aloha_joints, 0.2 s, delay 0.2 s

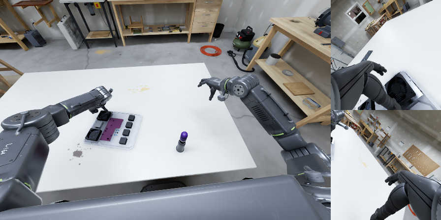R joints 19 51 -16 112 54 -58 4, 542 -260 1007, 23 11 -97, 88 41 26, 80, tips 12 -7 104, 20 85 105, 5 85 105, -8 33 56, -18 33 50. L joints 67 34 -95 57 46 -78 115, 602 356 836, -1 0 -100, -24 -97 0, 79, tips 12 7 104, 20 -85 105, 5 -85 105, -8 -34 55, -18 -33 50. Torso joints 791. Base. Head -6 54. Camera 127 -8 1451, 58 -6 -81, -10 -99 0
[1.168, 0.585, -1.659, 1.000, 0.804, -1.354, 2.004, 0.98, 0.012, 0.007, 0.104, 0.020, -0.085, 0.105, 0.005, -0.085, 0.105, -0.008, -0.034, 0.055, -0.018, -0.033, 0.050, 0.330, 0.888, -0.272, 1.962, 0.942, -1.004, 0.072, 0.99, 0.012, -0.007, 0.104, 0.020, 0.085, 0.105, 0.005, 0.085, 0.105, -0.008, 0.033, 0.056, -0.018, 0.033, 0.050, 0.791, 0.000, 0.000, 0.000, -0.104, 0.942]

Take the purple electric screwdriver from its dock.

[1.188, 0.606, -1.662, 1.040, 0.812, -1.376, 2.002, 0.98, 0.012, 0.007, 0.104, 0.020, -0.085, 0.105, 0.006, -0.085, 0.105, -0.008, -0.034, 0.055, -0.018, -0.033, 0.050, 0.329, 0.888, -0.272, 1.963, 0.942, -1.004, 0.073, 0.99, 0.012, -0.006, 0.104, 0.020, 0.085, 0.105, 0.005, 0.085, 0.105, -0.008, 0.033, 0.056, -0.018, 0.033, 0.050, 0.791, 0.000, 0.000, 0.000, -0.104, 0.943]
